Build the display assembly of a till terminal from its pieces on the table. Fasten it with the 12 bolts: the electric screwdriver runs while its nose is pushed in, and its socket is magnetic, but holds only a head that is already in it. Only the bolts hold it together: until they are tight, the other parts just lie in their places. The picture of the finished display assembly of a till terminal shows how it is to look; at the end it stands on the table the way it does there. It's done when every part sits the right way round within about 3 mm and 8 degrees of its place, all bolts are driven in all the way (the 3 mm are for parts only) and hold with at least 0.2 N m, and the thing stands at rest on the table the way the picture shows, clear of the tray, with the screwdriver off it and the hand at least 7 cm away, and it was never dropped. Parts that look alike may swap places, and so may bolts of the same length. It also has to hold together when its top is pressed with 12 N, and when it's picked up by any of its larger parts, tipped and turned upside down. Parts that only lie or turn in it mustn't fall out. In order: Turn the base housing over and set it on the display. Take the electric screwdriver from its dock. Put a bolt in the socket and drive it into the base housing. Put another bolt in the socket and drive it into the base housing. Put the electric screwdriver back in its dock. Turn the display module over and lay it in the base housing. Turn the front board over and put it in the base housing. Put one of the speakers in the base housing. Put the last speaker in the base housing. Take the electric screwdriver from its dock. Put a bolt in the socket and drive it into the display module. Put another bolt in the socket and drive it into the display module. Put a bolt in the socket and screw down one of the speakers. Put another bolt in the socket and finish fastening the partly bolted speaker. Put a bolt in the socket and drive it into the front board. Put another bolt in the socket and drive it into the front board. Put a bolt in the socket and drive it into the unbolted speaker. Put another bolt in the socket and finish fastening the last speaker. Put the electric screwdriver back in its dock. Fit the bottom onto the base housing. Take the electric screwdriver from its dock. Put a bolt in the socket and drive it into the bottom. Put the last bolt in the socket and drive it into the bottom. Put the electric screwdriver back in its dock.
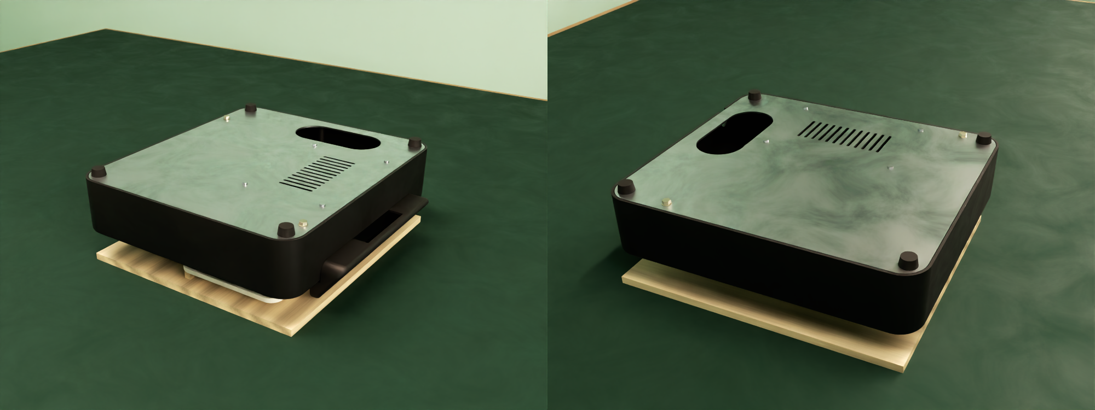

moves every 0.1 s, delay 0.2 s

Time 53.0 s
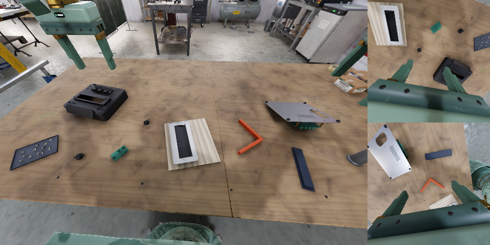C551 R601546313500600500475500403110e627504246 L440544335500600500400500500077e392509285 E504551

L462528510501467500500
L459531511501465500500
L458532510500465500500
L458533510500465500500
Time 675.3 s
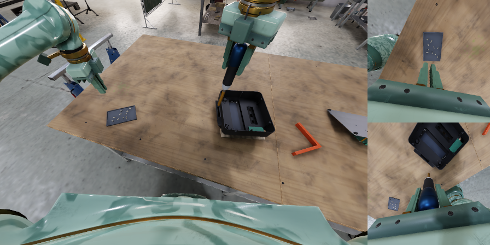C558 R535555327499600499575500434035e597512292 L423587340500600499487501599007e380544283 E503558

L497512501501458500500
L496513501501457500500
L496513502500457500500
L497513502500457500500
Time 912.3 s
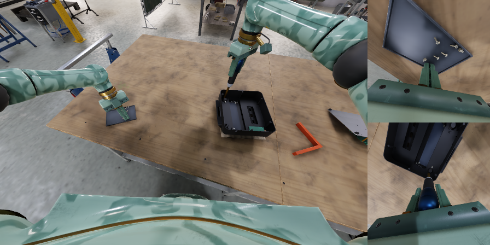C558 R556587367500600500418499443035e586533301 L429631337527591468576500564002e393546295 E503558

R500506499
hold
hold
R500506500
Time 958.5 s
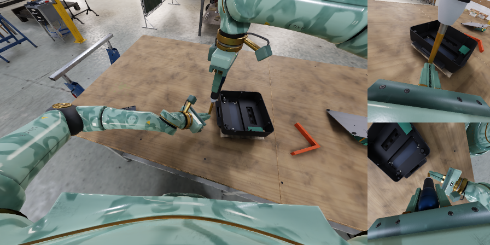C558 R529574331500600499456499410035e593524297 L529615330574549546552500415002e417574298 E503558

R499500499500465500500
R499501497501465500500
R500501498500466501500
R500501498500466500500
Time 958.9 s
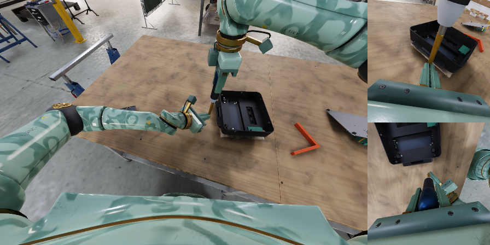C558 R529574331500600499506499400035e593529298 L529615330574549546552500415002e417574298 E503558

R501501498500465500500
R500501498500465500500
R500501500499466500500
R501500500499477500500
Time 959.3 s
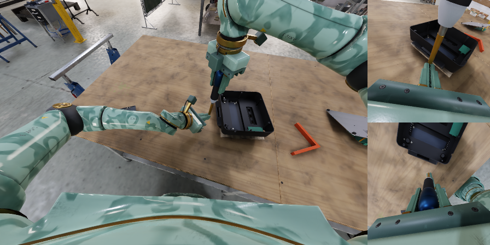C558 R529574330499600500555500416035e593534298 L529615330574549545552500415001e418573298 E503558

R500500499500491500500
hold
hold
R500501499e504485498
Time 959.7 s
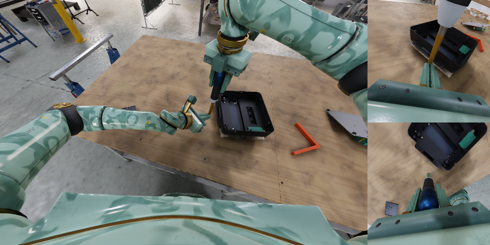C558 R529574330500600499575500434035e592537299 L529615330574549545552500415002e417573298 E503558

hold
hold
hold
hold
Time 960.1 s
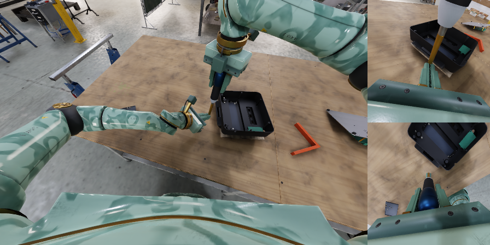C558 R529575330500600499575500434035e593533298 L529615330574549545552500415002e417573298 E503558

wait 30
L500498499501500500515
L500499499501500500508
L500499499500500499500
hold
hold
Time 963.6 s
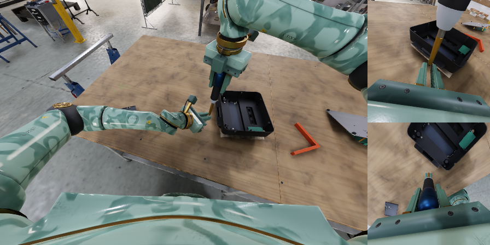C558 R529575330500600499575499434035e593533298 L529615330574549546552501415010e418573298 E503558

hold
hold
R500495499
R500493499
R503489498 L499499499
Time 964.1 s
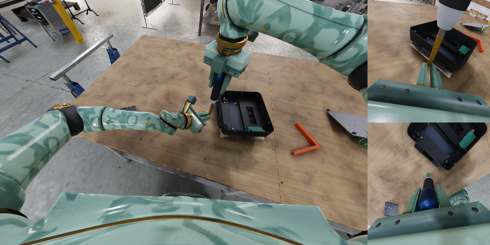C558 R529575330500600499575499434035e593533298 L529615330575549545552500415010e417574298 E503558

R508484496
R518485492 L495498501499500501500
R530491488 L488498502498499503500
R541496484 L476500503496499506500
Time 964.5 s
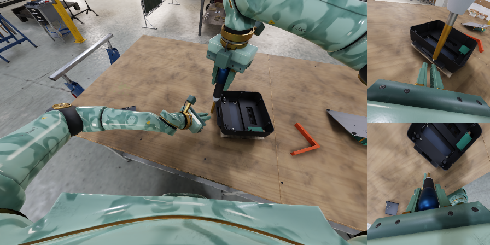C558 R532570329500600499575500434035e594530298 L529615330575549545552500415010e417574298 E503558

R547499481 L464501504493499509500
R549501479 L454500506491499511500
R549501479 L448499507490498512503
R548502479 L445500508489498513503
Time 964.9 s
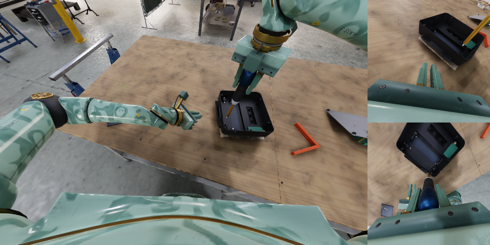C558 R549569322499600500575500434035e608529289 L517615332569559543554499416010e411566300 E503558

R548505480 L443502509489498514496
R541510483 L444503508489498514500
R530514487 L446504507489498514500
R517515493 L445503506489498514500e490465494
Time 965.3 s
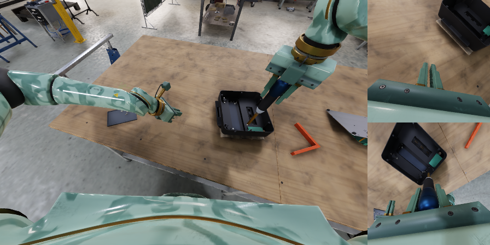C558 R569571314500600500575500434035e624532273 L493616336555576534557497418007e400546300 E503558

R507515498 L443502506490497514500e485479489
R501510499 L442501505490497514500e481492486
R499504499 L443500505490498514500e482499486
L444500506490498514500e485503488
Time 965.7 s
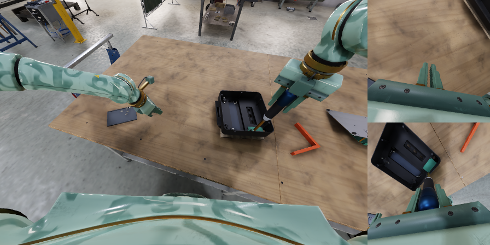C558 R576578311500600499575500434035e629536265 L470617338537590524561496421007e394532297 E503558

L444500508490497514500
L443501508490497514500e493504494
L443501509490497514500
L448505507491498513500e499506499
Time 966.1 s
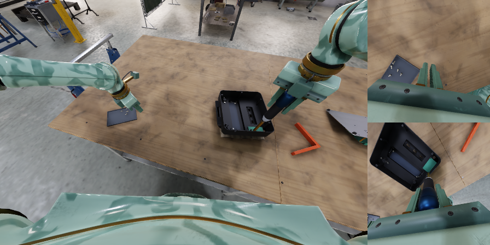C558 R575579311500600499575500434035e629537265 L447617341519598512564497423007e388532292 E503558

L458510506493498511500e501511501
L471518503495499508500
L482523501498499505500
L491520500
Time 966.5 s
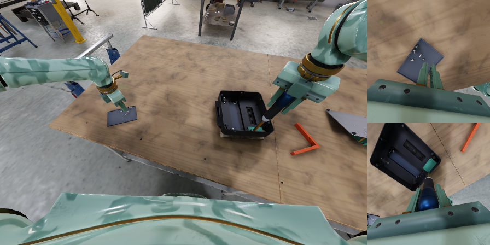C558 R575579311500600499575500434035e629537265 L427620345502600500567499426007e386535291 E503558

L496514499500500501500
L498508499
hold
hold
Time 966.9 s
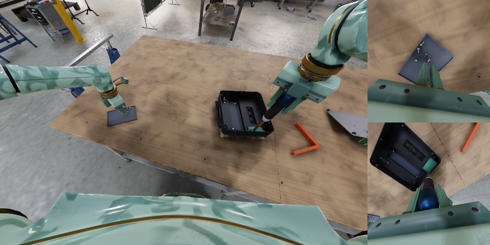C558 R575579311500600499575500434035e629537265 L423628345499600499567500426007e388539292 E503558

hold
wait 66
R499501499
R499504499
R498505499
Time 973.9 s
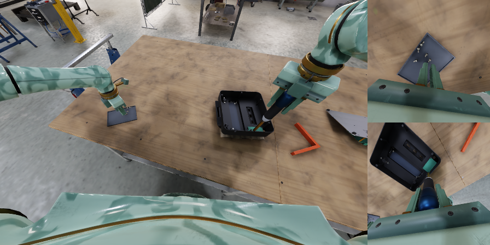C558 R575579311500600499575500434035e629537265 L423628345499600499567500426007e388540292 E503558

R499505499
R499504500
R500504500
R500504500
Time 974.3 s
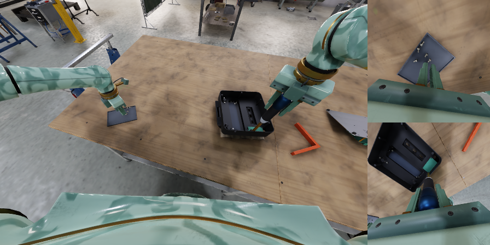C558 R575582311500600499575500434035e629538265 L423628345499600499567500426007e388540292 E503558

R500504499
R500504499
R500505499
R500498499
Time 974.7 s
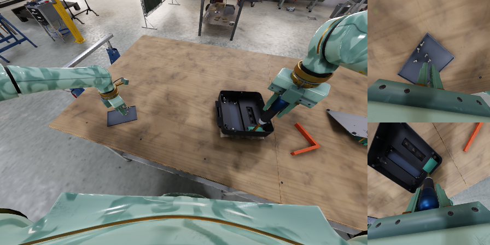C558 R575584311500600499575500434035e629539265 L423628345499600499567500426007e388540292 E503558

hold
R500499500
hold
hold
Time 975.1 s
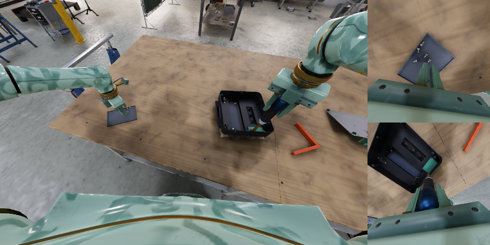C558 R575584311500600499575500434035e629539265 L423629345499600499567500426007e388540292 E503558

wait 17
R501497500
hold
hold
R500499499
R500502499
R500504499
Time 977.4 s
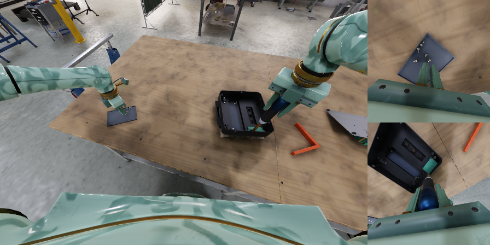C558 R575584312500600499575500434035e629539265 L423628345499600499567500426007e388540292 E503558

R500505499
R500503499
R500498500
R500499500
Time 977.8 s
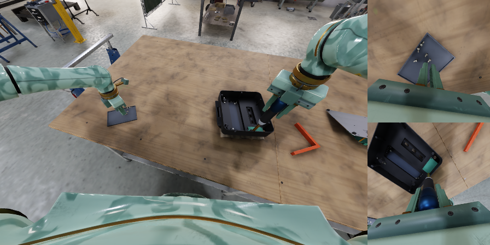C558 R575585311500600499575500434035e629540265 L423628345499600499567500426007e388540292 E503558

hold
hold
R500499499
hold
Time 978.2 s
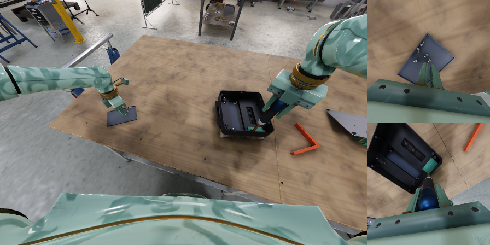C558 R575585312500600499575500434035e629540265 L423628345499600499567500426007e388540292 E503558

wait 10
R500500499
R500502499
R500503499
R500504499
hold
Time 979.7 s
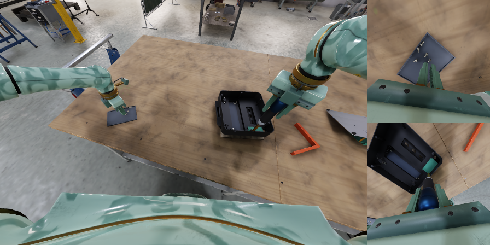C558 R575586312500600500575500434035e629540265 L423628345499600499567500426007e388540292 E503558

R500503499
hold
R500504499
hold
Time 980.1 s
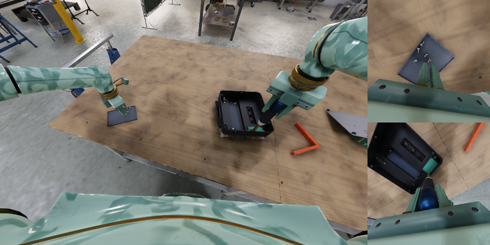C558 R575586312500600500575500434035e629541265 L423628345499600499567500426007e388540292 E503558

hold
R501504500
hold
R500504499
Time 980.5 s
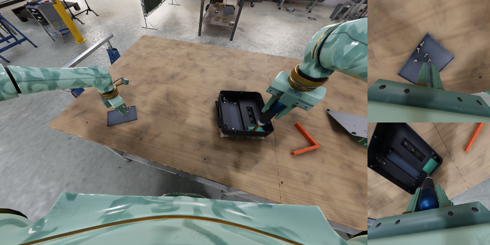C558 R575586312500600500575500434035e629541265 L423628345499600499567500426007e388540292 E503558

R500504499
hold
hold
hold
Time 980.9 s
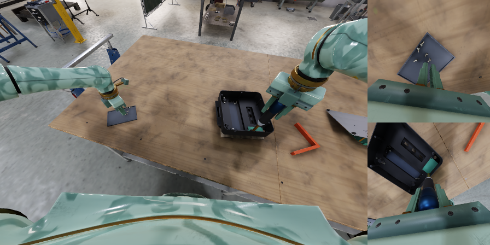C558 R575587312500600500575500434035e629541265 L423628345499600499567500426007e388540292 E503558

R500504499
hold
hold
hold
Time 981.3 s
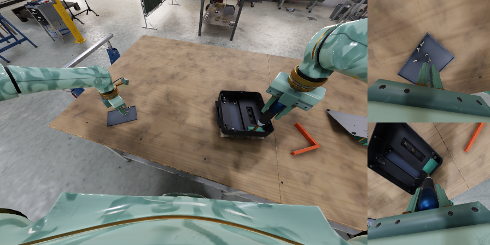C558 R575587312500600500575500434035e629541265 L423628345499600499567500426007e388540292 E503558

hold
R500504499
hold
R501505500
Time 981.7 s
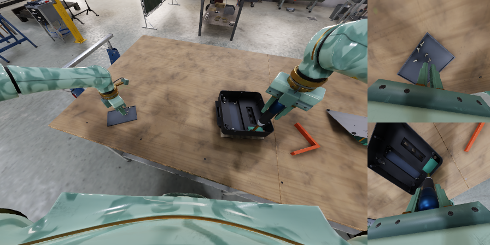C558 R575587312500600500575500434035e629541265 L423628345499600499567500426007e388540292 E503558

hold
hold
R500504499
hold
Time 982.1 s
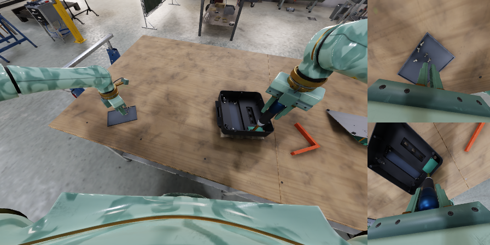C558 R575587312500600499575500434035e630541265 L423628345499600499567500426007e388540292 E503558

R500505499
hold
hold
hold
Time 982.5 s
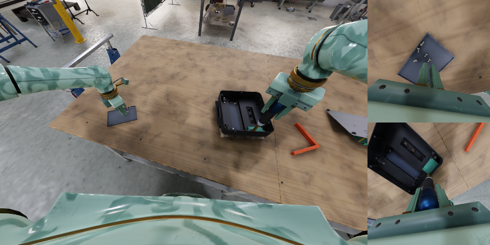C558 R575587312500600500575500434035e629541265 L423628345499600499567500426007e388540292 E503558

hold
hold
hold
hold
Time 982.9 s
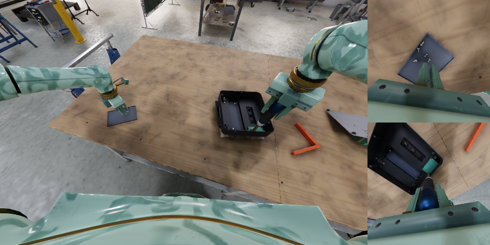C558 R575587312500600500575500434035e629541265 L423628345499600499567500426007e388540292 E503558

hold
hold
hold
hold
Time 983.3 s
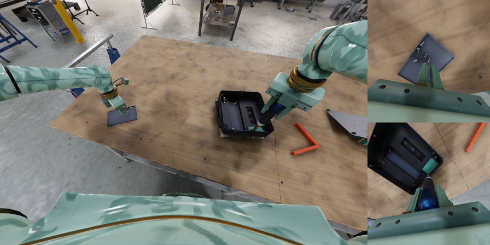C558 R575587312500600500575500434035e629541265 L423628345499600499567500426007e388540292 E503558

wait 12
L500501500
L500504500
L501505500
L501505500
L500505500
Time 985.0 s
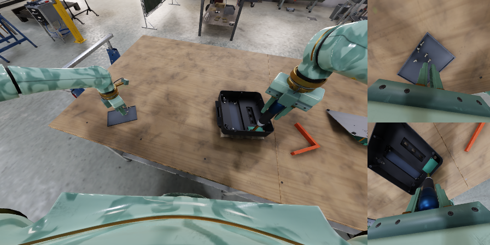C558 R575587312500600500575500434035e629541265 L423629345499600499567500426007e388540292 E503558

L500506500
L500506499
L500505499
L500505500
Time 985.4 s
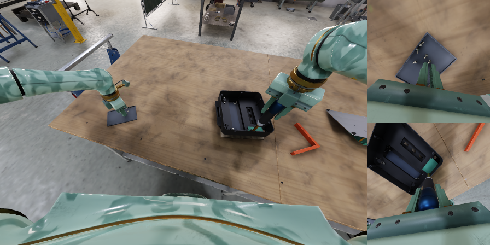C558 R575587312500600500575500434035e629541265 L423632345499600499567500426007e389542292 E503558

hold
hold
hold
hold
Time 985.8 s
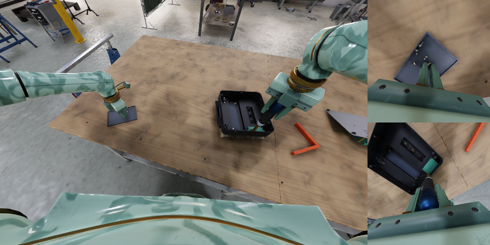C558 R575587312500600500575500434035e629541265 L423634345499600499567500426007e389543292 E503558

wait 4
L500500500500500500497
hold
hold
L501500500500500500504
